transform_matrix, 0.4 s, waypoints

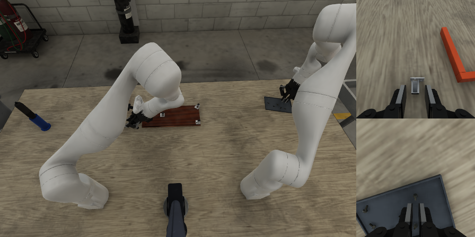R 511 -642 44, 0 0 -100, -53 -85 0, 8. L 402 215 50, 6 73 -68, 100 -8 0, 26. Camera -90 -4 813, 55 -3 -84, -5 -100 0
right matrix: 0.847 -0.531 -0.001 0.511 -0.531 -0.847 0.004 -0.642 -0.003 -0.003 -1.000 0.044; gripper: 0.008
left matrix: 0.048 0.997 0.058 0.402 0.678 -0.076 0.731 0.215 0.733 0.004 -0.680 0.050; gripper: 0.026

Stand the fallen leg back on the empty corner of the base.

right matrix: 0.847 -0.531 -0.002 0.511 -0.531 -0.847 0.005 -0.642 -0.004 -0.003 -1.000 0.044; gripper: 0.009
left matrix: 0.046 0.997 0.058 0.402 0.640 -0.074 0.765 0.227 0.767 0.002 -0.642 0.026
